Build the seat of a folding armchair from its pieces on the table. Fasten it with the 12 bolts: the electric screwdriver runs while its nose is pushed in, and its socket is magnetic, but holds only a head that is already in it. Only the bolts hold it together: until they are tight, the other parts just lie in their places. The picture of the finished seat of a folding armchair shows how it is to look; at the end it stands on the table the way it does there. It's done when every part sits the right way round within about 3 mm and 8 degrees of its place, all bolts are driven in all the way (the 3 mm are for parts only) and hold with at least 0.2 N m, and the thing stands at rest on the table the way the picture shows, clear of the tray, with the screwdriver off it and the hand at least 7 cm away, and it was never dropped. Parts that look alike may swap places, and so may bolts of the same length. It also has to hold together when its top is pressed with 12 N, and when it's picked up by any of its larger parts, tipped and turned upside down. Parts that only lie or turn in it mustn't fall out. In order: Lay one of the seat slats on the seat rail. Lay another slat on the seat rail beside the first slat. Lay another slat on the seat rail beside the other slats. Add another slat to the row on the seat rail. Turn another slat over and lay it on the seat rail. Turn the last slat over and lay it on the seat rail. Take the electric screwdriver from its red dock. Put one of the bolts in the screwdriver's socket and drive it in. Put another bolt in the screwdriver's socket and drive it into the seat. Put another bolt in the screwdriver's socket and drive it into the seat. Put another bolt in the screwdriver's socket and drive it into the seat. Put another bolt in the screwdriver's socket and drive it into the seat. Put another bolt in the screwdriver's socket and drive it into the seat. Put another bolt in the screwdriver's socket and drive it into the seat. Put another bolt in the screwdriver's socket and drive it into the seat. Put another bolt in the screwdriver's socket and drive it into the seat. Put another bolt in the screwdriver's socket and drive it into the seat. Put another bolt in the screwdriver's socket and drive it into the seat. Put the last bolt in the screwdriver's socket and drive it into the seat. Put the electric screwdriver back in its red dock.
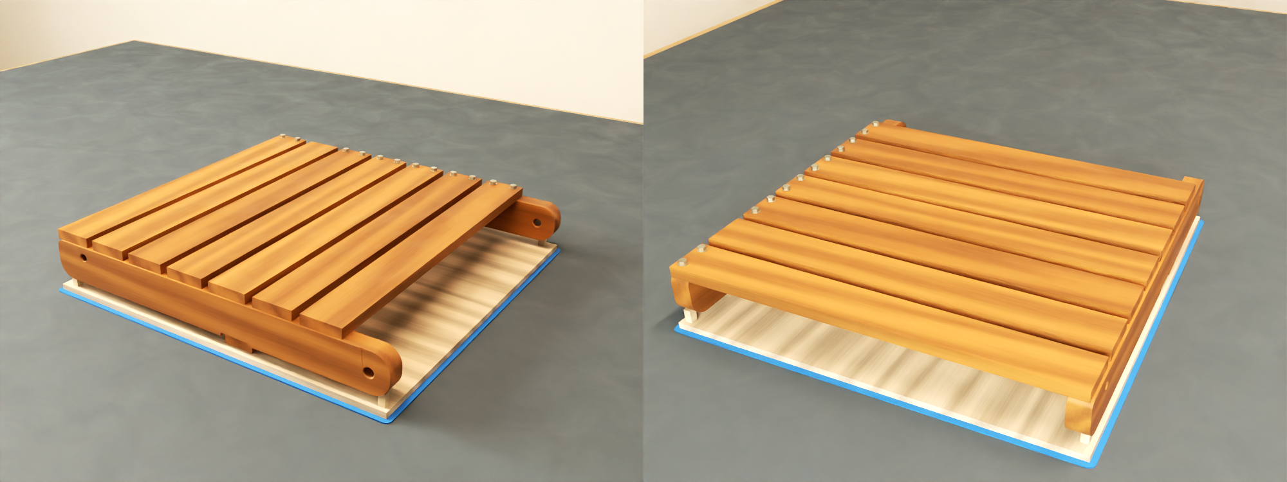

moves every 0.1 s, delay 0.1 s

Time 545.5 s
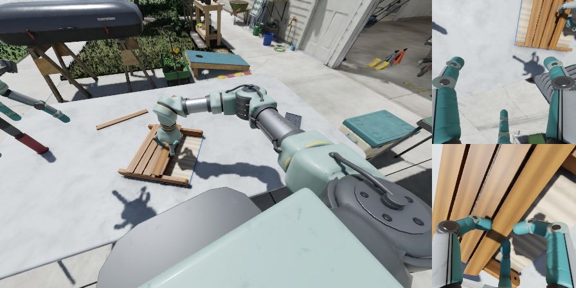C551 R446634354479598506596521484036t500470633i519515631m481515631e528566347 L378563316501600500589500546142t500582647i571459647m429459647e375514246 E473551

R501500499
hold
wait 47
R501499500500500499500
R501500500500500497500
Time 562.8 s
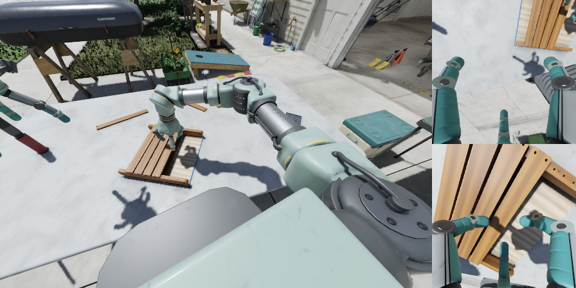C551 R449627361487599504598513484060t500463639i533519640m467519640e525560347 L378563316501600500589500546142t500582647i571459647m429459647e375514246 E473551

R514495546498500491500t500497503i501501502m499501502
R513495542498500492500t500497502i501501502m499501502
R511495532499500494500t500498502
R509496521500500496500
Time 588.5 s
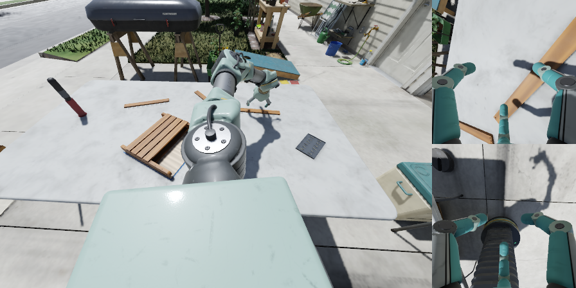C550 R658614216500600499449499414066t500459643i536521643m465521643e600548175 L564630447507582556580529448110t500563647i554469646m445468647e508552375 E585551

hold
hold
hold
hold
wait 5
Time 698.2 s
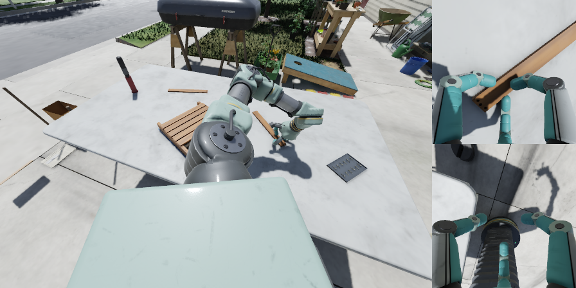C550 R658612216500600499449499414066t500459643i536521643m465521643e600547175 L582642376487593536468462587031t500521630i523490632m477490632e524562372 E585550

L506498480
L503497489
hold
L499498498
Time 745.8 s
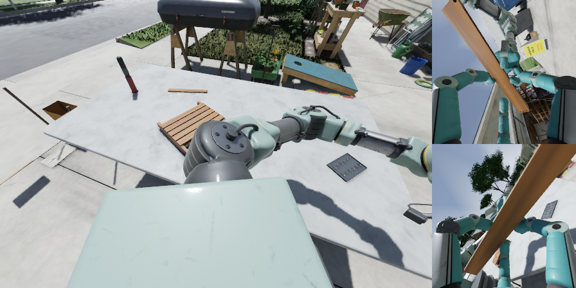C550 R616568228516488598502599512038t500470633i521514632m479514632e562597120 L618569239483500401499600500060t500538639i533481640m468481639e570577337 E585550

hold
hold
hold
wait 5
B499500503
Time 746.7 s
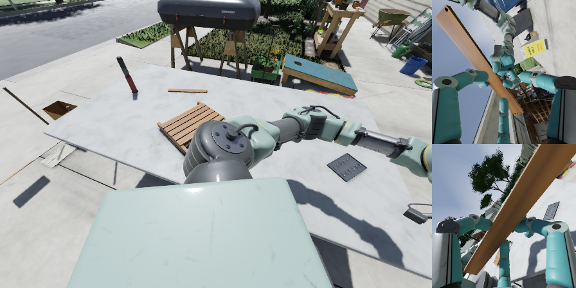C550 R616564228516488598502599512038t500470633i521514632m479514632e564593119 L618569239483500401499600500060t500538639i533481640m468481639e570577337 E585550

B496501512
B492502525
B488504539
B484505551
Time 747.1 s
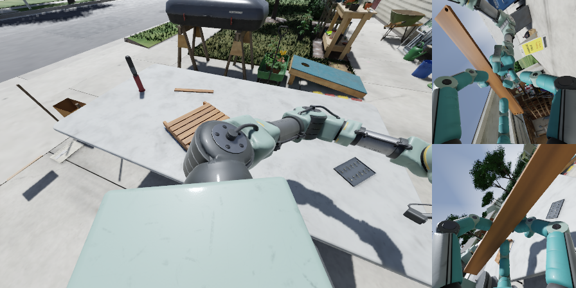C550 R616565228516488598502599512038t500470633i521514632m479514632e562593118 L617569239483500401499600500060t500538639i533481640m468481639e571577336 E585550

B481505561
B479505568
B478505573
B477505574
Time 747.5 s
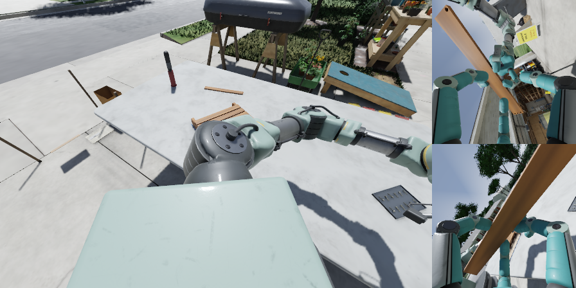C550 R616564228516488598502599512038t500470633i521514632m479514632e562593116 L617569239483500401500600500060t500538639i533481640m468481639e574577334 E585550

B478506572
B479506567
B482505560
B485504550
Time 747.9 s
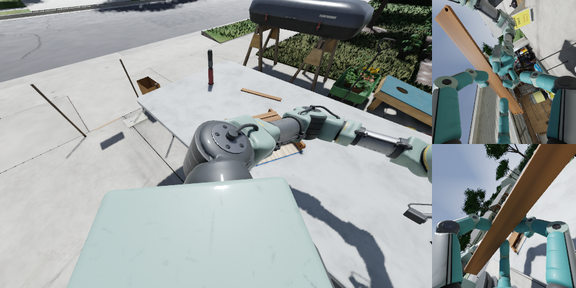C550 R616564228516488598502599512038t500470633i521514632m479514632e563593117 L618569239483500401500600500060t500538639i533481640m468481639e573577334 E585550

B488503538
B492502524
B497501511
B501502509
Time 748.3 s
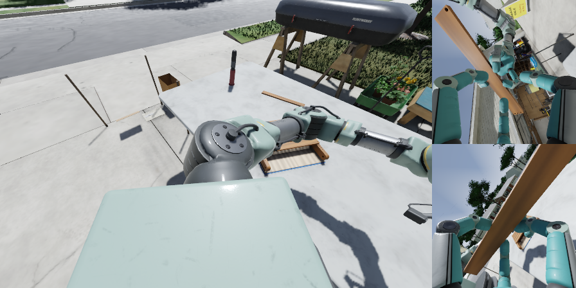C550 R616564228516488598502599512038t500470633i521514632m479514632e565593118 L618569239483500401500600500060t500538639i533481640m468481639e571577336 E585550

B504506518
B507512533
B508517546
B509520557
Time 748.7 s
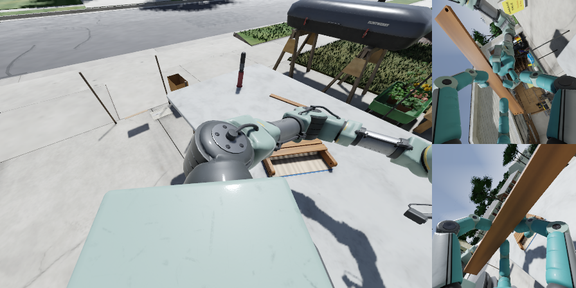C550 R616565228516487598502599512038t500470633i521514632m479514632e562593119 L618569239483501401499600501060t500538639i533481640m468481639e571577336 E585551

B511523565
B512525571
B512526574
B512526574
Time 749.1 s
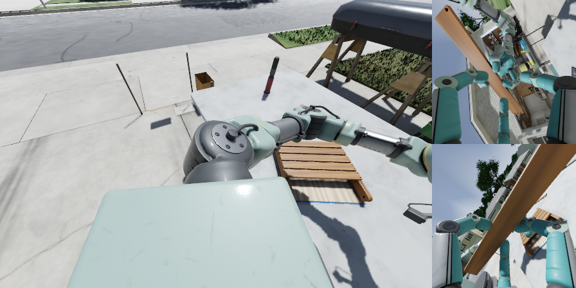C550 R616565228516488598502599512038t500470633i521514632m479514632e560593116 L618569239483500401499600500060t500538639i533481640m468481639e572577333 E585550

R497498501 B512526571
B511524566
B509520558
B508516547
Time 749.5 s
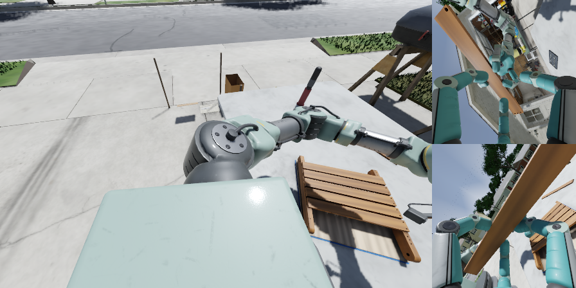C550 R616564228516488598502599512038t500470633i521514632m479514632e564593118 L617569238483500401499600500060t500538639i533481640m468481639e569577336 E585550

B506512534
B504507520
hold
hold
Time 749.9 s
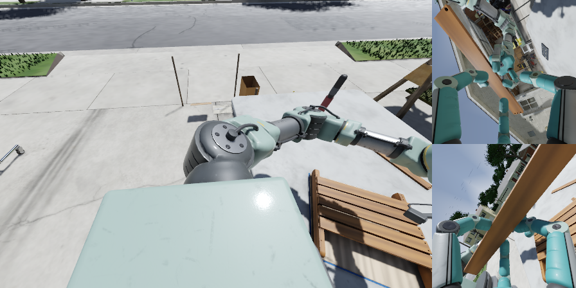C550 R616564228516488598502599512038t500470633i521514632m479514632e563593117 L617569238483500401499600500060t500538639i533481640m468481639e570577335 E585550

hold
hold
hold
hold
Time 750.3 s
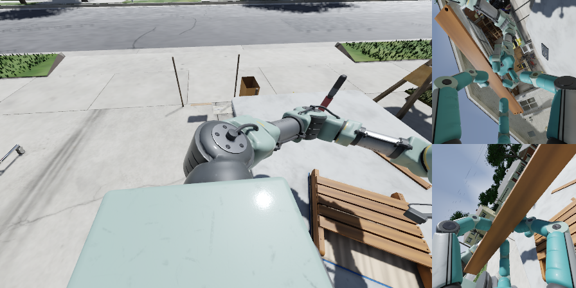C550 R616564228516488598502599512038t500470633i521514632m479514632e564593119 L618569239483500401500600500060t500538639i533481640m468481639e570577337 E585550

hold
hold
hold
hold
hold
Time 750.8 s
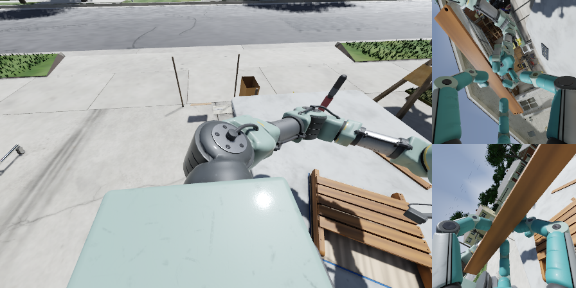C550 R616564228516488598502599512038t500470633i521514632m479514632e564593119 L618569239483500401499600500060t500538639i533481640m468481639e570577337 E585550

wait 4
E494500
E474500
E444500
E411500
E383500
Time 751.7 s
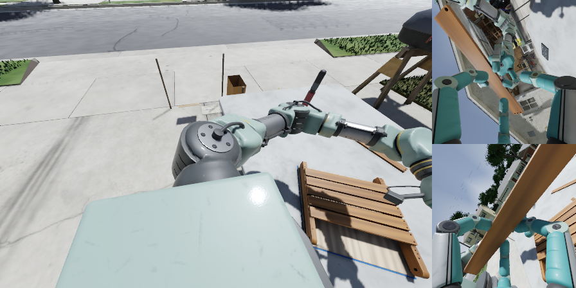C550 R615564244503488599501599512038t500470633i521514632m479514632e579593129 L615569255497500400499600500060t500538639i533481640m468481639e555577345 E577550

E363500
E355500
E360500
E377500
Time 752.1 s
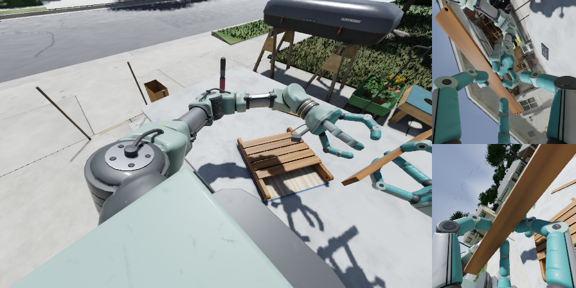C550 R595564297455488588495599511038t500470633i521514632m479514632e618593179 L590569307545500411499600500060t500538639i533481640m468481639e493577357 E549550

E405500
E440500
hold
hold
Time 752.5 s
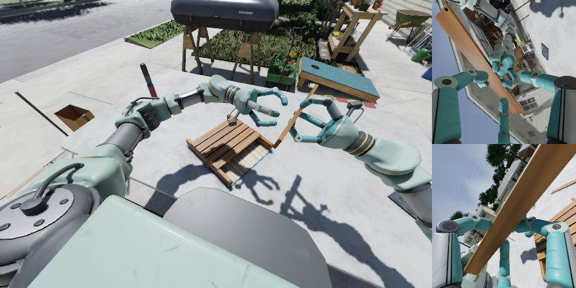C551 R554564333419488558490599507038t500470633i521514632m479514632e629593238 L545569340581500441500600500060t500538639i533481640m468481639e436577340 E521550

hold
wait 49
R499499499 L498499499
R498503501498500497500 L493499500502500502500
R498508504495500494500 L485500502504500506500
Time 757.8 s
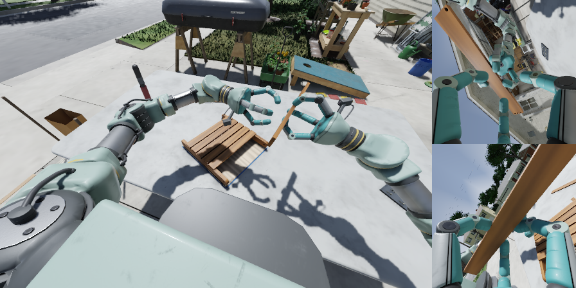C551 R552564335418488556490599507038t500470633i521514632m479514632e629593242 L543569341582500443500600500060t500538639i533481640m468481639e434577339 E520550

R497516509491501489500 L474500504508500511500
R496523512487501485500 L464500505511500515500
R495527515484501482500 L456500507513500519500
R495530515483501480500 L452500508514500520500
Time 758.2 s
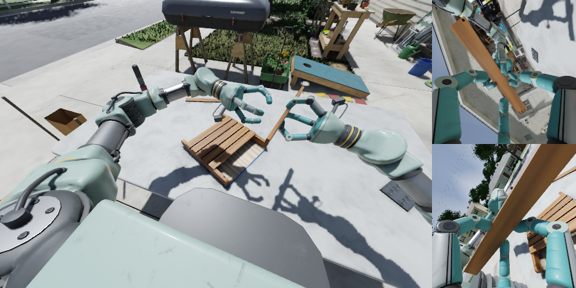C551 R551571338418504557502600497038t500470633i521514632m479514632e632585244 L534570342581515444487599508060t500538639i533481640m468481639e426569339 E520550

R496531516483502480500 L451500509515500521500
R497531516483503480500 L452501509515501521500
R496531516483503479500 L453500508515501521500
R495531517483503479500 L454500507514500521500
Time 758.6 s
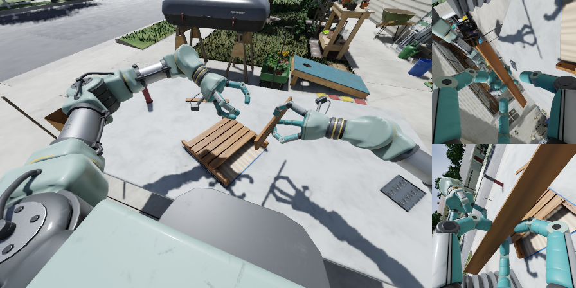C551 R550584344424536554527593475038t500470633i521514632m479514632e633570254 L516571346573546450462589526060t500538639i533481640m468481639e414554337 E520550

R494531517483503479500 L455500507515500521500
R494530517483503479500 L456500507515500522500
R494530516483503479500 L456500507515501522500
R495531515484504479500 L455501507514500521500
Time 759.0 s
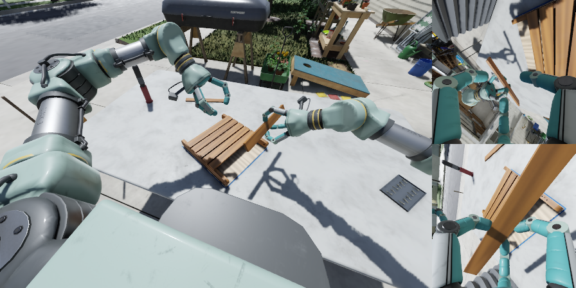C551 R549597350440566545549575454038t500470633i521514632m479514632e626560269 L498573349557573462440569541060t500538639i533481640m468481639e407542333 E520550

R495532514484504479500 L454501507514500521500
R494532514484504479500 L454500506515500521500
R493531515485504480500 L454499506515501521500
R494530513487503482500 L455501507514501521500
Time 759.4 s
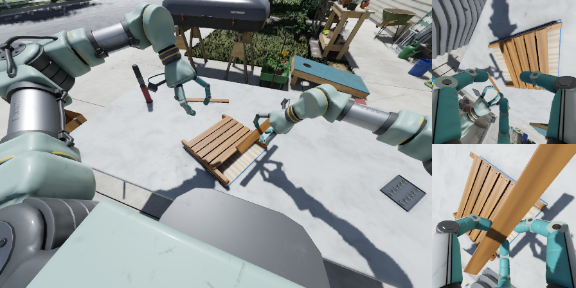C551 R547610356463588530563547438038t500470633i521514632m479514632e613552284 L480574352534591477425541551060t500538639i533481640m468481639e402533328 E520550

R496528508492502488500 L458502507514500521500
R498526503 L463503505513500519500
R501520500 L473501503510500514500
R502513499 L483500501506500509500
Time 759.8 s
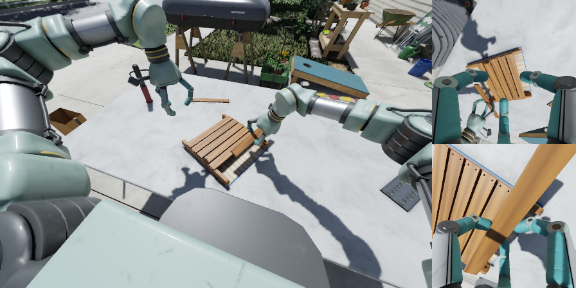C551 R546622360480596519567528432038t500470633i521514632m479514632e601551294 L464575356509599495418510556060t500538639i533481640m468481639e398527323 E520550

L492499500503500505500
R500501499
hold
hold
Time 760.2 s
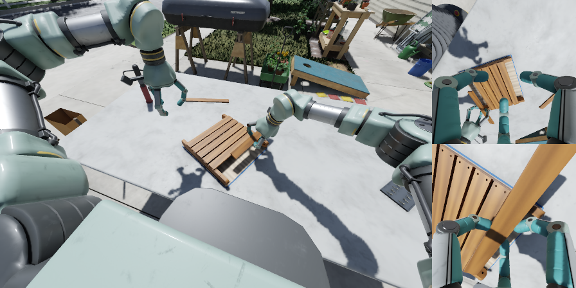C551 R546625360480596520567528432038t500470633i521514632m479514632e600554294 L458576357500600500418500557060t500538639i533481640m468481639e397526322 E520550

hold
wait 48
R500499497
R497500494
R492501489
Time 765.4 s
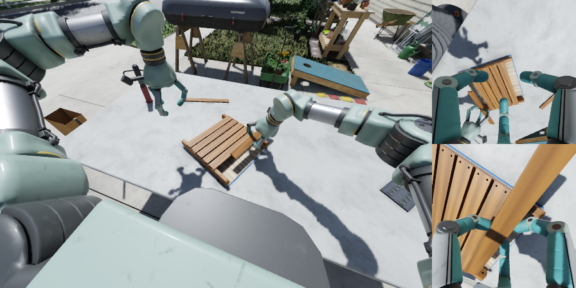C551 R546626360480596520567528432038t500470633i521514632m479514632e600554294 L459576357500600500418500557060t500538639i533481640m468481639e397526322 E520550

R485503484501500500500
R480504479
R476504474501500501500
R475502472501500501500
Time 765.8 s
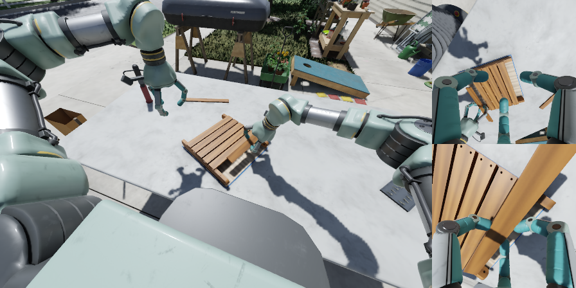C551 R541627355480596520567529432038t500470633i521514632m479514632e600555294 L459576357500600500418500557060t500538639i533481640m468481639e397526322 E520550

R476502473501500501500
R480503478501500501500
R487505485
R495506492
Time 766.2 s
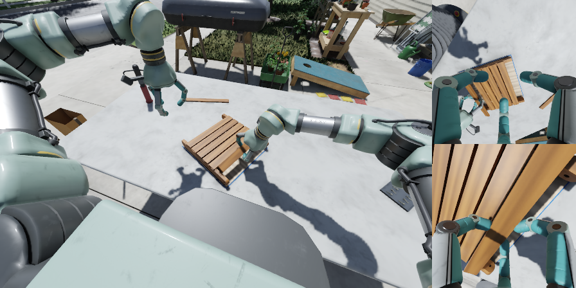C551 R532629346479595522567530432038t500470633i521514632m479514632e600556294 L459576357500600500418500557060t500538639i533481640m468481639e397526322 E520550

R499505496
R501503497
R501501498
hold
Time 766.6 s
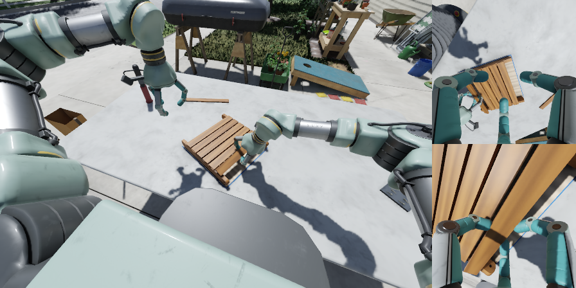C551 R531631344479595522567531432038t500470633i521514632m479514632e600557294 L459576357500600500418500557060t500538639i533481640m468481639e397526322 E520550

hold
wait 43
R500499499501500501500
R500500499501500502500
R500501498
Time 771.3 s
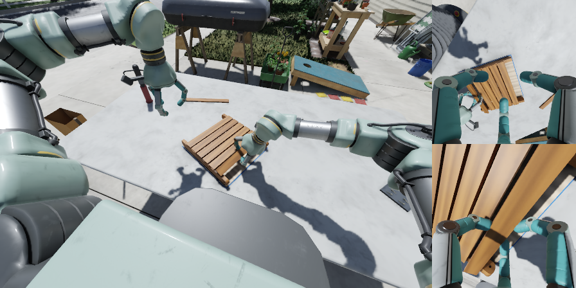C551 R531631344478595522567531432038t500470633i521514632m479514632e600558294 L459576357500600500418500557060t500538639i533481640m468481639e397526322 E520550

R500501498500500502500
R500501498
R501501499
hold
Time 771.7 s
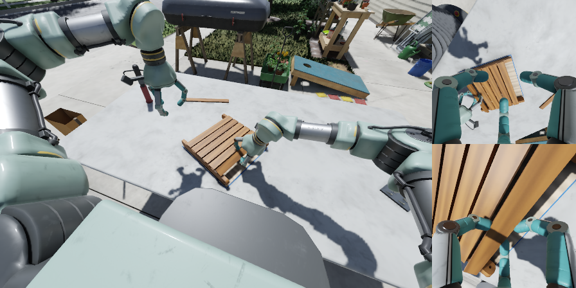C551 R530632344476595522566533432038t500470633i521514632m479514632e601559293 L459576357500600500418500557060t500538639i533481640m468481639e397526322 E520550

R501500498
R500500498
R500501498
hold
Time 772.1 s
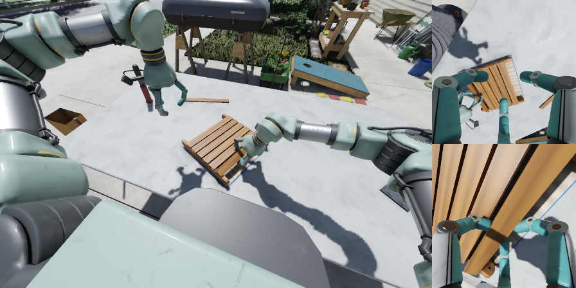C551 R531633344476594522566533432038t500470633i521514632m479514632e601560293 L459576357500600500418500557060t500538639i533481640m468481639e397526322 E520550

R500501498
R500498499
hold
hold
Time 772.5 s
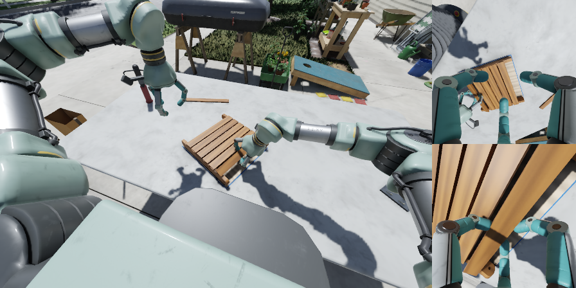C551 R531633344476594522566533432037t500470633i521514632m479513632e601560293 L459576357500600500418500557060t500538639i533481640m468481639e397526322 E520550

hold
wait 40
Rt500506497i499496499m501496499
R500499498t500501500i500499500m500499500
Rt500499501i501501500m499501500
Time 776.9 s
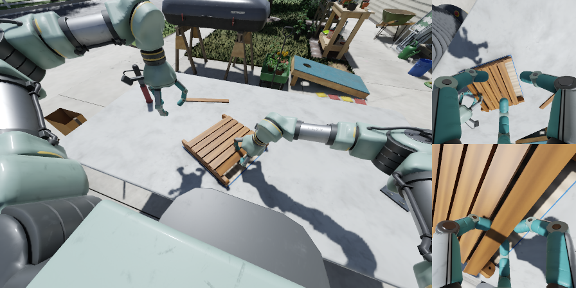C551 R530633344476594522566533432038t500469633i521514632m479514632e601560293 L459576357500600500418500557060t500538639i533481640m468481639e397526322 E520550

Rt500498503i503501500m497501500
Rt500497505i504502500m496502500
Rt500496505
Rt500498503
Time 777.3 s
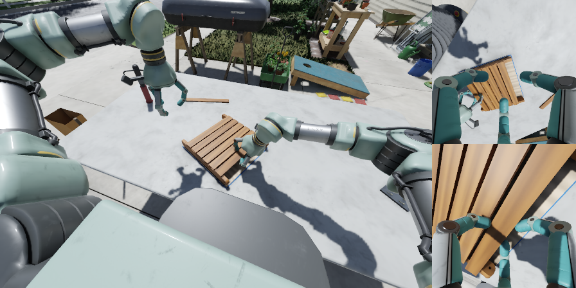C551 R530633344476594522566533432044t500467637i524516632m476515632e601560293 L459576357500600500418500557060t500538639i533481640m468481639e397526322 E520550

Rt500495503
Rt500497500
Rt500497499
Rt500498498
Rt500495500
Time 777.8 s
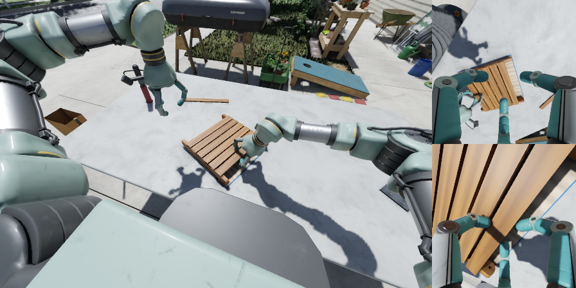C551 R530633344476594522566533432047t500466637i525516632m475516632e601560293 L459576357500600500418500557060t500538639i533481640m468481639e397526322 E520550

Rt500496499
Rt500495501
Rt500497500
Rt500502501i503501502m497501502
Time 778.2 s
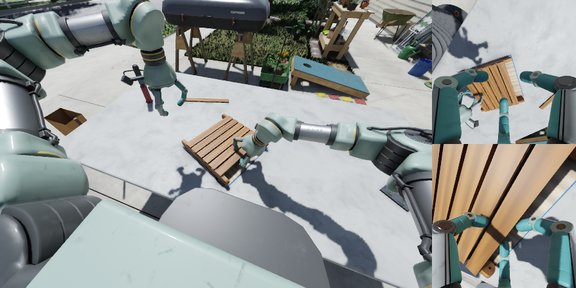C551 R530633344476594522566533432050t500461636i525516632m475516632e601560293 L459576357500600500418500557060t500538639i533481640m468481639e397526322 E520550

R501499499t500504500
Rt500503501
Rt500504499
Rt500504498
Rt500504498
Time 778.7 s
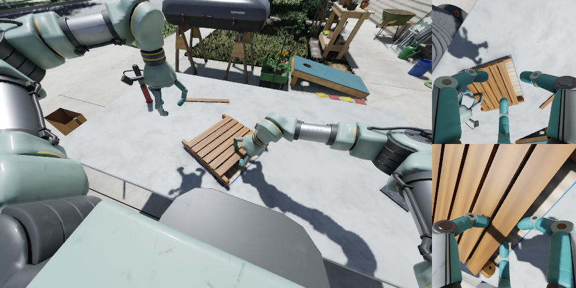C551 R530633344476594522566533432051t500464636i528517634m472517634e601560293 L459576357500600500418500557060t500538639i533481640m468481639e397526322 E520550

Rt500504498
Rt500503498
R501499498
R501498498t500501500i501501501m499501501
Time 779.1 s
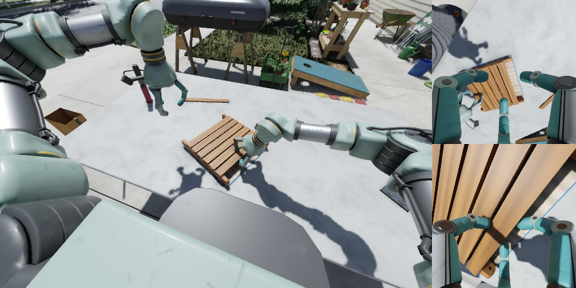C551 R530633344476594522566533432050t500466635i528517634m472517634e601560293 L459576357500600500418500557060t500538639i533481640m468481639e397526322 E520550

Ri501500501
Ri502500501m498500501
Rt500499501
hold
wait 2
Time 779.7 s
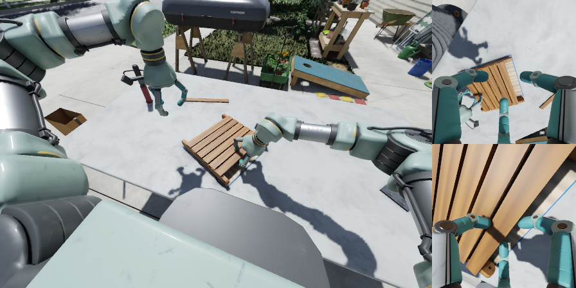C551 R530633344476594522566533432052t500466635i530517635m470517635e601560293 L459576357500600500418500557060t500538639i533481640m468481639e397526322 E520550

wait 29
R500499499
R500499500
R499498500
hold
hold
hold
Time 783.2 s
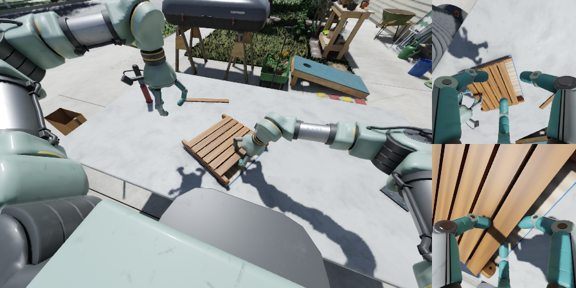C551 R530633344476595522566533432052t500466635i530517635m470517635e601560293 L459576357500600500418500557060t500538639i533481640m468481639e397526322 E520550

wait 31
Rt500499501i501500501m499500501
R501498498
R501497497i501501501m499501501
R502495497i501501501m499501501
R502492498
R502491498t500499501
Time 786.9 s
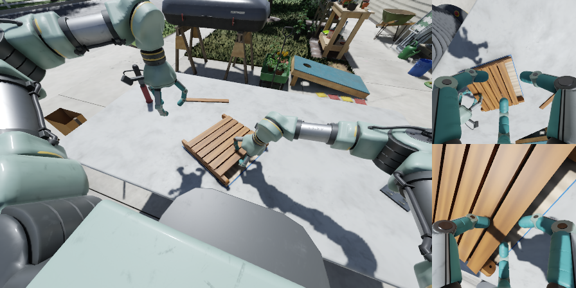C551 R530632343476594522566533432055t500465636i531518637m469518637e601559293 L459576357500600500418500557060t500538639i533481640m468481639e397526322 E520550

R500491499
R500488499
R500483500t500499501i501500502m499500502
R509482505498500497500t500499502m499501502
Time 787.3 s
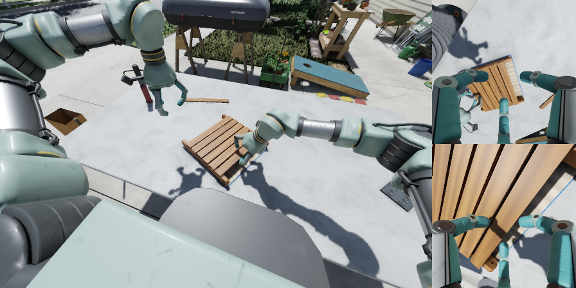C551 R530628343476594522566533432056t500464637i531518637m469518637e601557293 L459576357500600500418500557060t500538639i533481640m468481639e397526322 E520550

R520486513495500493500
R532490522492500490500t500498502i502501502m499501502
R539492525489500489500t500499500i501501501m499500501
R540493526489500488500t500498502i502502503m498501503
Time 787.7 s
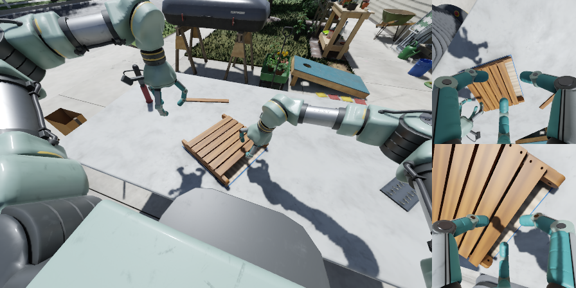C551 R539623349485598515568521430060t500462640i533519640m467519640e599551295 L459576357500600500418500557060t500538639i533481640m468481639e397526322 E520550

R537494524490500488500t500500501i500500501m499500501
R530495519492500490500t500498503i502501503m498501503
R521496513494500493500
R512497507497500496500t500498502
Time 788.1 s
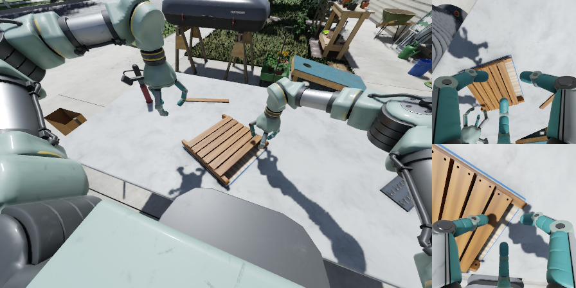C551 R552622358498600502570503429065t500461642i535520642m465520642e591545299 L459576357500600500418500557060t500538639i533481640m468481639e397526322 E520550

hold
R502498499
hold
hold
hold
